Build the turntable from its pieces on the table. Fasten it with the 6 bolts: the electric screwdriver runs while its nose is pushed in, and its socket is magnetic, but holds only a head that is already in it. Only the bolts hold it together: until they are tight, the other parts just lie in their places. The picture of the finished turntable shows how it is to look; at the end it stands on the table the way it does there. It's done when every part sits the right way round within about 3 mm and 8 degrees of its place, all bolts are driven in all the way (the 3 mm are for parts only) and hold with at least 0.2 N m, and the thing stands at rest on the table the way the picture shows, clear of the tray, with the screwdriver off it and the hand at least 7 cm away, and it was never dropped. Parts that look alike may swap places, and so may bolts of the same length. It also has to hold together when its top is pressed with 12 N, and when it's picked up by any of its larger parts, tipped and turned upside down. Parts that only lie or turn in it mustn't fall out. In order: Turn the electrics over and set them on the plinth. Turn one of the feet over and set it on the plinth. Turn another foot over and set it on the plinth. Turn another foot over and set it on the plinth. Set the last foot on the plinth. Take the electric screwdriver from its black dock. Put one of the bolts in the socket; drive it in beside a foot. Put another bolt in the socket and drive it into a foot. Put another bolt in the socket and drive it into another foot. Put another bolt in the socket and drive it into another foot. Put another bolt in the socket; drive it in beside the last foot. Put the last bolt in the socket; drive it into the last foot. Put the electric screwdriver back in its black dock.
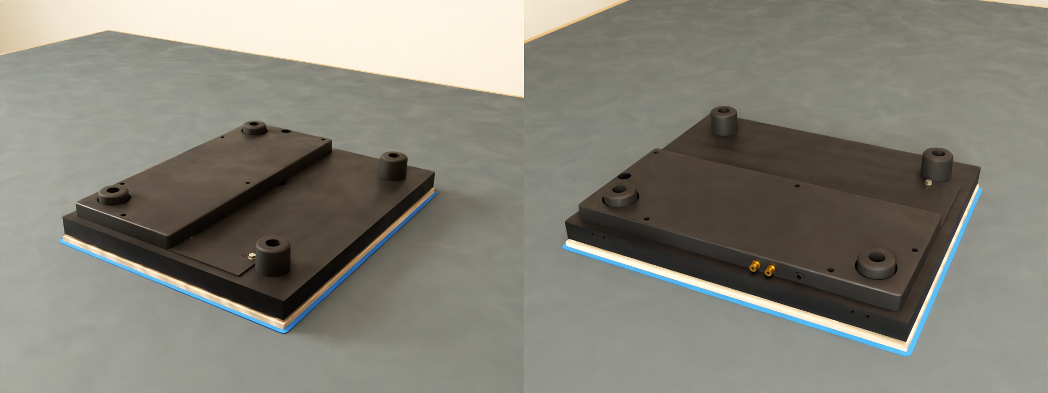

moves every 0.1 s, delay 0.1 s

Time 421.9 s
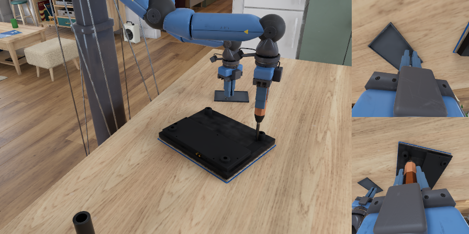C532 R564615454500600500458500409031e488549478 L553650537500600499417500444009e488582585

hold
hold
hold
hold
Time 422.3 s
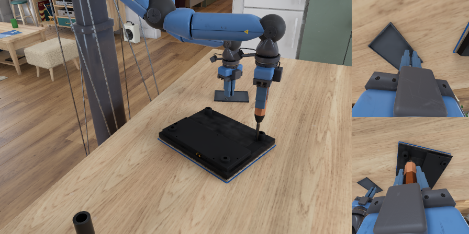C532 R564615454500600500459500409031e489548478 L553650537500600499417500444009e488582585

hold
R500509499
hold
R499508500
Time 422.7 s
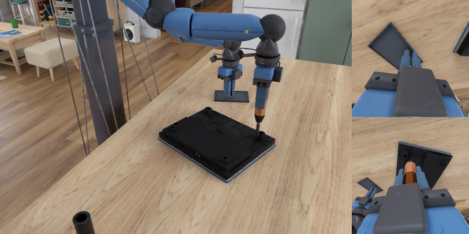C532 R564615454500600500458500409031e489548478 L553650537500600499417500444009e488582585

hold
hold
hold
hold
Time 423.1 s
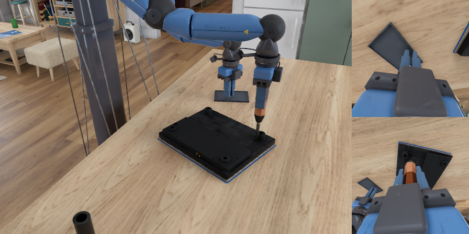C532 R564615454500600500458500409031e488549478 L553650537500600499417500444009e488582585

hold
hold
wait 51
R500505500 L500502501
R500501500 L498504503
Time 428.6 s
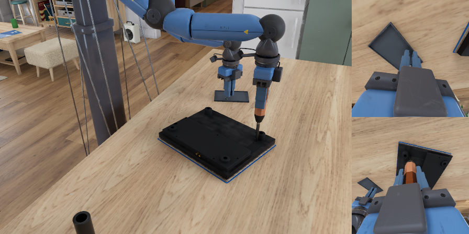C532 R564615454500600500458500409031e488549478 L553650537500600499417500444009e488582585

R500493500 L496505505
R500486500 L495506508
R500478500 L495507508
R500472500 L494507507
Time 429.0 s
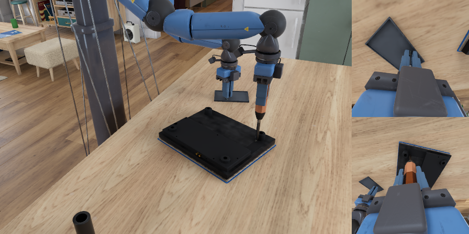C532 R564611454500600500458500409031e487550478 L551653540500600499417499444009e486582586

R499475500 L496506505
R498481500 L498506502
R499490500 L499506500
R500496499 L499505499
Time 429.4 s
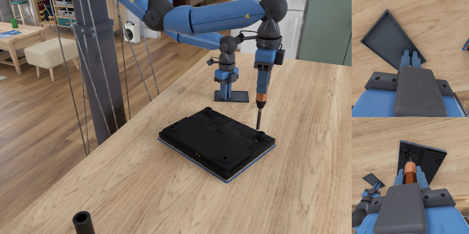C532 R563602454501600500458500409031e487550478 L550656542500600499417499444009e485582587

L500503499
hold
L500502500500500500491
hold
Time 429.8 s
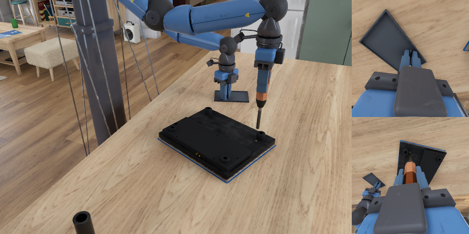C532 R563602454500600500458500409031e488550478 L550656542500600499417500444009e485582587

hold
L500502500499500500500
R500499501
hold
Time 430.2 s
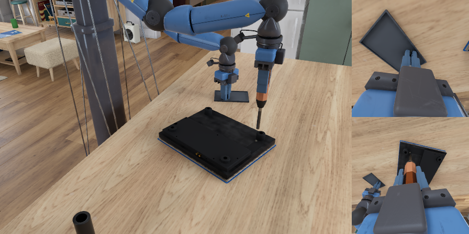C532 R564602454500600500458500409031e488550478 L550656541500600499417500444006e485582587

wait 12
L500501501
L500500503
L501499505
L501498506
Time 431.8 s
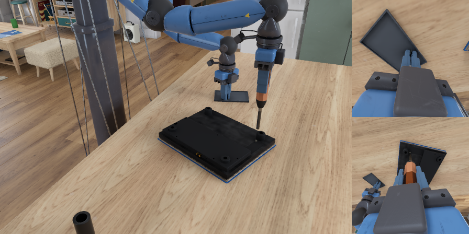C532 R564602454500600500458500409031e487550478 L550656542500600499417499444006e485582587

L500498507
L500499507
L501500506
L501500504
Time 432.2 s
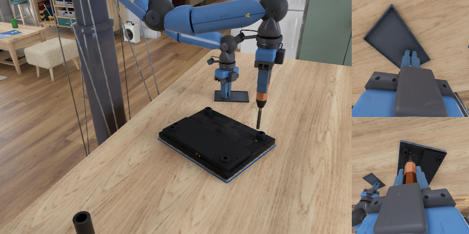C532 R564602454500600500458500409031e488550478 L551656545500600499417499444006e484582588

L500501503
hold
L500500501500500500514
L500500501500500500504
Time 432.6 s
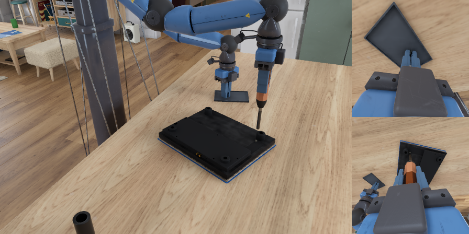C532 R564602454500600500458500409031e488550478 L551656546500600499417499444006e484582588

hold
L499498500
L500496500
L501493499
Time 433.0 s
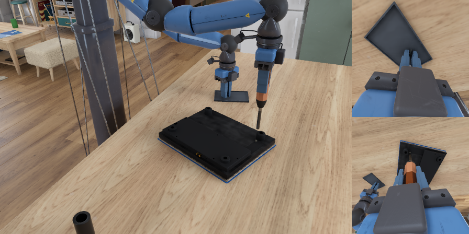C532 R564602454500600500458500409031e488550478 L551656546500600499417499444010e483582588

L502490498
L504488495
L505489493
L505492492
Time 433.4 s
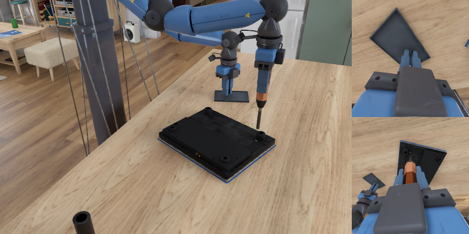C532 R564602454500600500458500409031e488550478 L552651544500600499417499444010e484582588

L503495492501500500500
L503498494
L502501496
hold
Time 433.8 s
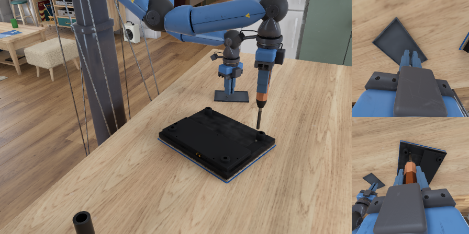C532 R564602454500600500458500409031e488550478 L554650541500600500417500444010e487582586

hold
L500499500
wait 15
L500501500
L500504500
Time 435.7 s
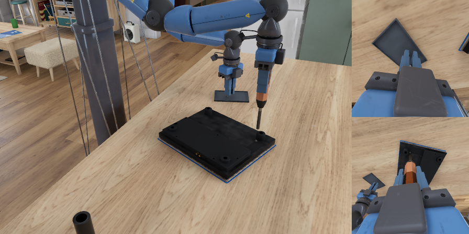C532 R564602454500600500458500409031e488550478 L554650541500600500417500444010e487582586

L500506501
L500508502
L499510502
L499509501
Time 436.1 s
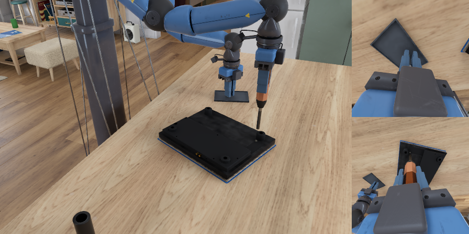C532 R564602454500600500458500409031e488550478 L554653541500600500417500444010e488582585

L499507500
L500505500
L500503500
hold
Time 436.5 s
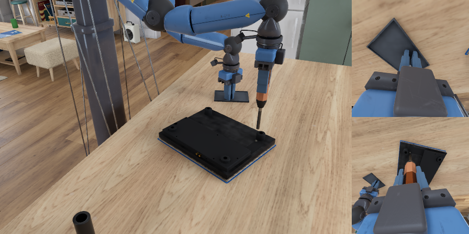C532 R564602454500600500458500409031e488550478 L554656541500600500417500444010e488582585

L500502500
L500502500500500500490
hold
hold
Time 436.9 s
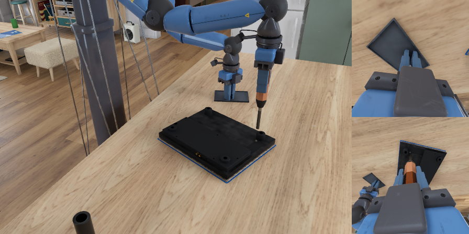C532 R563602454500600500458500409031e487550478 L554656541500600500417500444010e488582585

L499502500
hold
hold
hold
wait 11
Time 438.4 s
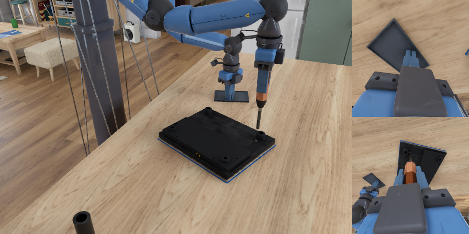C532 R564602454500600500458500409031e488550478 L554656541500600500417500444002e488582585

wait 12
R500498501 L499501500
R502497506502501498500 L499499500
R503496512504503496500 L500496500499499500500
R502495519506505493500 L504491500499496501500
R501495527508507491500 L508486499499491503500
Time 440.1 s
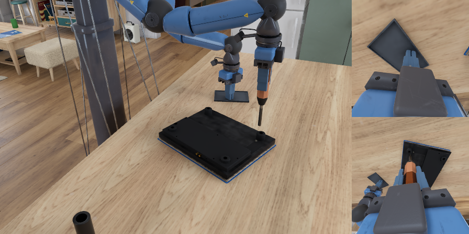C532 R565601457505600504455506411031e487551479 L554655541500600499418499442002e488582585

R499495536511509489500 L514483496498484506500
R497496542514510487500 L519483493497478509500
R495498546517510487500 L524484492496471511500
R493499547518510489500 L526486491496465514500
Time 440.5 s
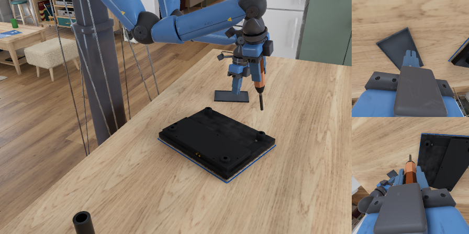C532 R564599474525595520446530421031e477561483 L562648539490599494438489422002e495581581

R490501545516508491500 L526489491497463516500
R488502543515506492500 L525492490497462517500
R489502537513505494500 L522493488498462518500
R492501529509504496500 L518493487499463520500
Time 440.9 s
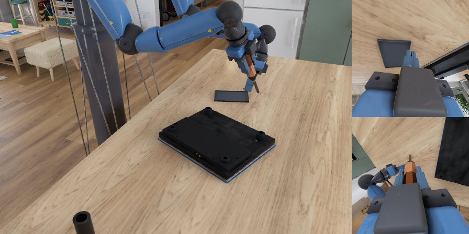C532 R560600493540584537444555438031e463571489 L573644534472594479494476403002e513576576

R495501521506502498500 L513494484500464521500
R498502513504500499500 L509493482501466522500
R500502506 L506490481502471520500
R500501502 L502489482502477517500
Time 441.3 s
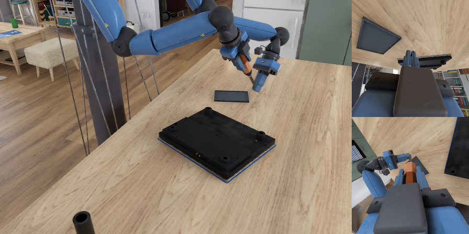C532 R559601501543579543444561444031e457574492 L579641527458582461551486415002e529569573

L498489485502483514500
L497490489501489510500
L496492493500495505500
L497494496500498501500
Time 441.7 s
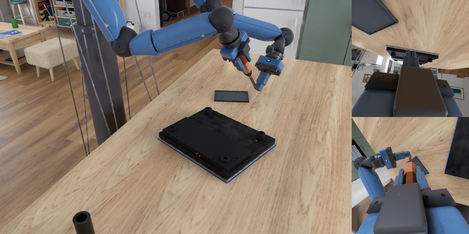C532 R559602501543579543444561444031e457574492 L578636521453575453570500429002e534565572

hold
L499498500
hold
hold
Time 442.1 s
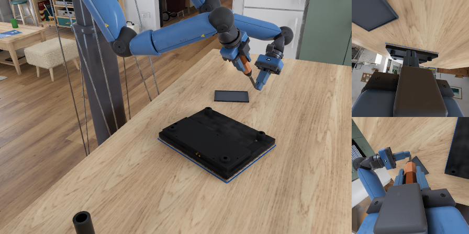C532 R559602501543579543444561444031e457574492 L578635520453575453571500429002e532566572

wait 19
R501498501
hold
R501498501
hold
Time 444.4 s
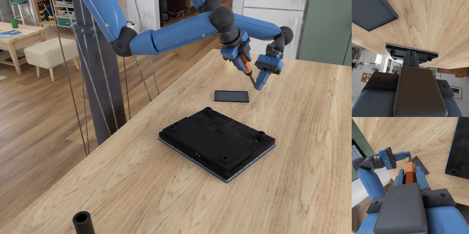C532 R559602502543579543444561444031e458574492 L578635520453575453571500429002e532566572

hold
R499498500
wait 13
R500500501
R501502502
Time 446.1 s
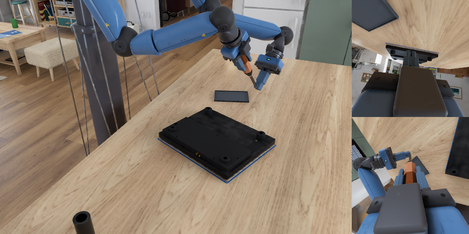C532 R559601502543579543444561444031e458574492 L578635520453575453571500429002e532566572

R502503503
R502504503
R502504503
R502505503
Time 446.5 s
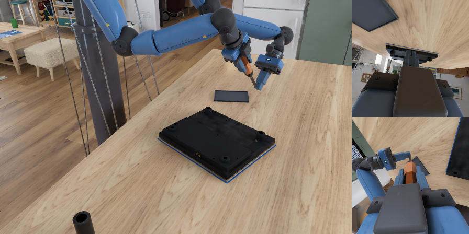C532 R560603503543579543444561444031e458574493 L578635521453575453571500429002e532566572

R499498499 L500498500500500500500
hold
R499499500 L499498500
hold
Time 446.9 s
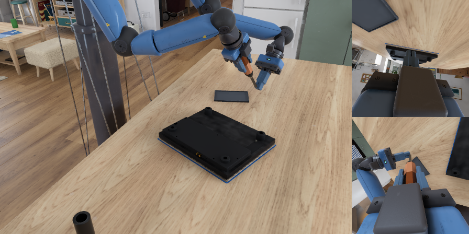C532 R560603503543579543444561444031e458574493 L578635521454575453571500429002e532566572

hold
hold
R502501502
R503504503
R504505504
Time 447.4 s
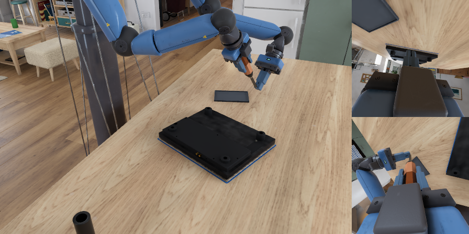C532 R561604503543579543444561444031e458574493 L578635521454575454571500429002e532566572

R504505505
hold
hold
hold
